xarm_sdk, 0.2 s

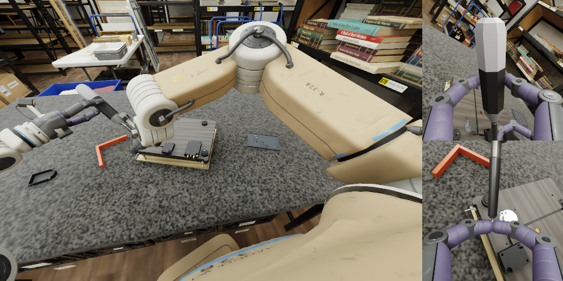R 531 -1 890, 69 19 -70, 44 -87 20, 0, tips 0 -7 130, 0 6 130. L 622 79 1010, 53 -85 -4, -56 -39 73, 25, tips 0 21 145, 0 -21 146. Base. Head -29 46. Camera 106 -39 1255, 61 -34 -72, -49 -87 0
right.set_servo_cartesian([530.8, -1.0, 889.6, 163.9, -43.5, 38.1])
right.set_gripper_position(0)
right.move_thumb(0.0, -7.0, 129.8)
right.move_index(0.0, 5.6, 130.4)
left.set_servo_cartesian([621.7, 79.0, 1009.6, 93.4, -43.0, 29.8])
left.set_gripper_position(169)
left.move_thumb(0.0, 20.9, 144.8)
left.move_index(0.0, -20.7, 146.1)
base.move(0.0, 0.0, 0.0)
head.move(-29.4, 45.6)

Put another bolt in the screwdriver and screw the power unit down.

right.set_servo_cartesian([530.7, -1.0, 889.2, 159.9, -43.5, 37.6])
right.move_thumb(0.0, -0.9, 125.8)
right.move_index(0.0, -6.2, 122.4)
left.set_servo_cartesian([621.6, 79.5, 1010.3, 93.3, -42.9, 29.8])
left.set_gripper_position(68)
left.move_thumb(0.0, -8.4, 130.4)
left.move_index(0.0, 23.3, 119.2)
